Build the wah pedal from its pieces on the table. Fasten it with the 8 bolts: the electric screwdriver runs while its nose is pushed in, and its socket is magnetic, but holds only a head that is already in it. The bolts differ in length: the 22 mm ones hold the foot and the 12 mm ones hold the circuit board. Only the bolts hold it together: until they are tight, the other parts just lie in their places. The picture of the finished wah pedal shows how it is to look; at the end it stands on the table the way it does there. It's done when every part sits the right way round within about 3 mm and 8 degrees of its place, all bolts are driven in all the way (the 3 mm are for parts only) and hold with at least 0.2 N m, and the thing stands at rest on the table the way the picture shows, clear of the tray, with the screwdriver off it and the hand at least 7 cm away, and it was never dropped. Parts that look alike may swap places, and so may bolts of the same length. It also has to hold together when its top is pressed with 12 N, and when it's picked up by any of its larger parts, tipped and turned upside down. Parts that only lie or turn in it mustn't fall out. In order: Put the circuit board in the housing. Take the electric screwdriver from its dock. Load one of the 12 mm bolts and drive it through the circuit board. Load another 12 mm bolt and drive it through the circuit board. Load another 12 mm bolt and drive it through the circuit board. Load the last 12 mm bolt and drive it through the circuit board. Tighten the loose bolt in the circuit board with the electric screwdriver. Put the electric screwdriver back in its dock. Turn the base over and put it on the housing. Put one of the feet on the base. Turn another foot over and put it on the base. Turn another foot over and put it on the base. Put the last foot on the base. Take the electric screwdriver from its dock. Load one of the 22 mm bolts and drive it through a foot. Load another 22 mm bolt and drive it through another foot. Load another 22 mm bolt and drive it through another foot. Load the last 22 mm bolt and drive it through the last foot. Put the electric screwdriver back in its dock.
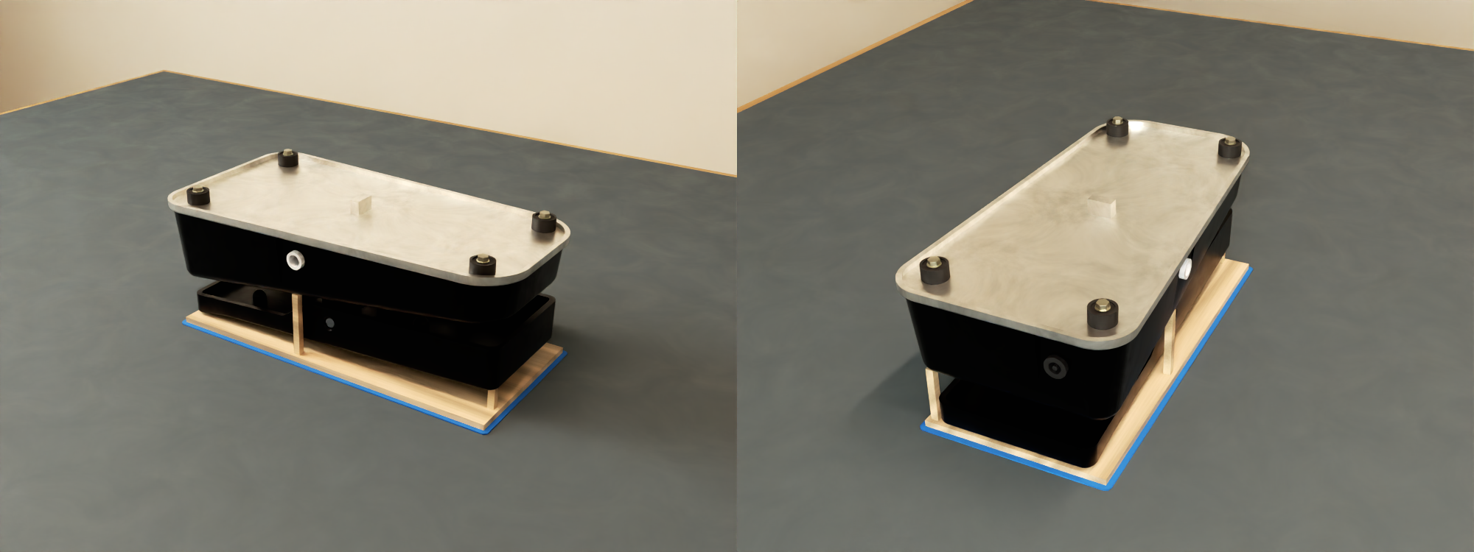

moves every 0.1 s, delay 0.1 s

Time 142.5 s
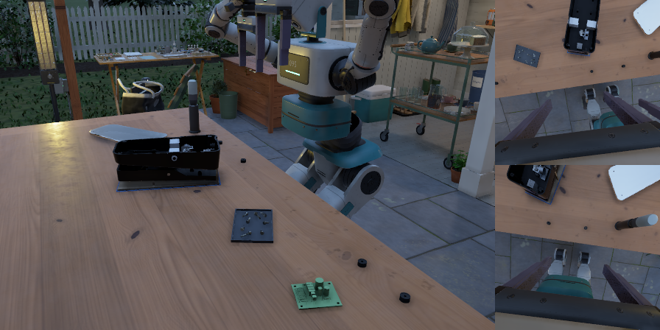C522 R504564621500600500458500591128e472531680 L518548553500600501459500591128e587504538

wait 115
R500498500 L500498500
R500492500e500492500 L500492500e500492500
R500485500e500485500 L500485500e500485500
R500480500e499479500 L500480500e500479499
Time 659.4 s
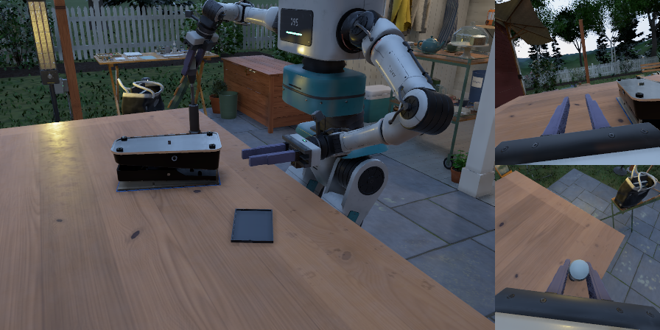C522 R444575657459586531561500580037e498522706 L499596490407501464464500593040e591558457

R501536499
R501534499
R501528499
R501520499
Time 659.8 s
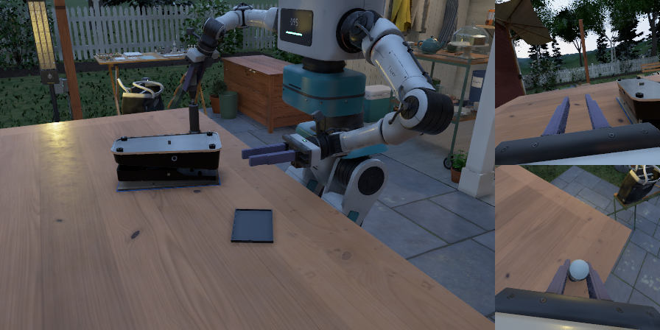C522 R444591657459586531561500580037e497524706 L499596490407501464464500593040e591558457

R500513499
R500508499
R500504500
hold
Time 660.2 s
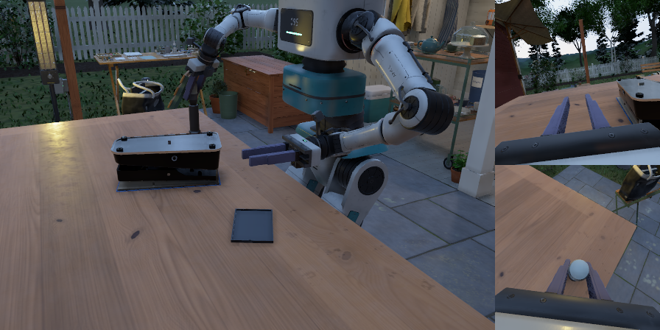C522 R444598656460586530560500580037e496525705 L499596490407501464464500593040e591558457

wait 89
R499501501500500500527
hold
hold
hold
hold
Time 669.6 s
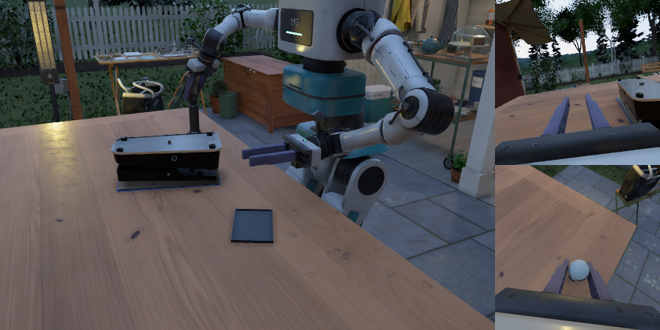C522 R444598656460586530561500580054e496525705 L499596490407501464464500593040e591558457

hold
R501499500
R502497500
R503493499
R505488497
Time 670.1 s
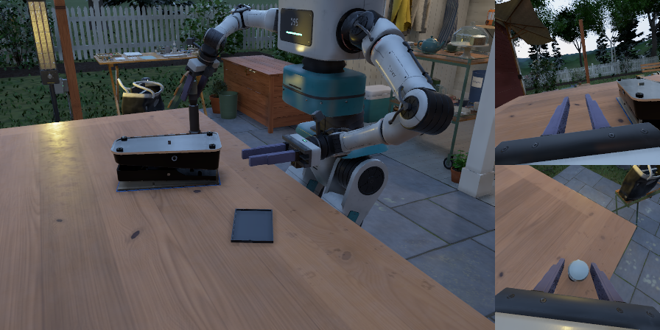C522 R444597656460586530560500580064e497525706 L499596490407501464464500593040e591558457

R507484494
R510479492e495492497
R512475490500501499476 Le500501500
R512473483500501498500e486487490
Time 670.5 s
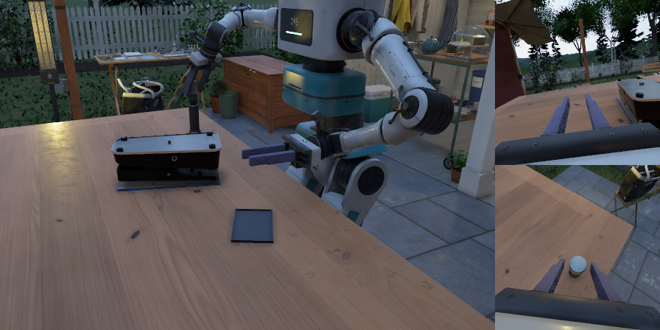C522 R447591654459586530560500580064e496524705 L499596490407501464464500593040e591557457

R511474476500500497500
R506477470500500497500
R500486467500501496500
R492492465e469480465
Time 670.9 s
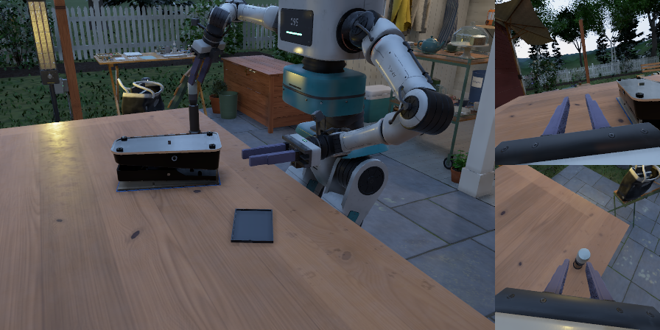C522 R452580644462588530561499579040e487517698 L499596490407501464464500593040e591558457

R488498464500500500500
R484503467500499503500
R482507472500499505500
R488506484500499504500
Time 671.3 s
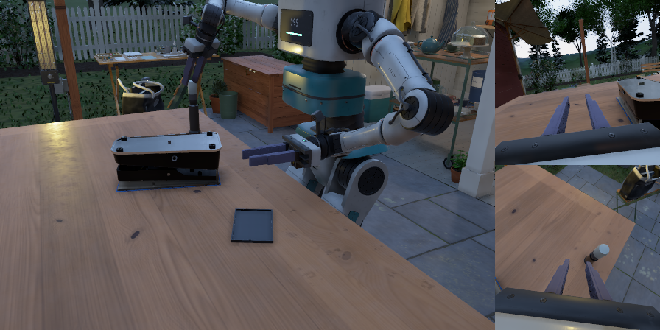C522 R447578629463588531561498579040e475510683 L499596490407501464464500593040e591558457

R495502494
hold
R500500500
hold
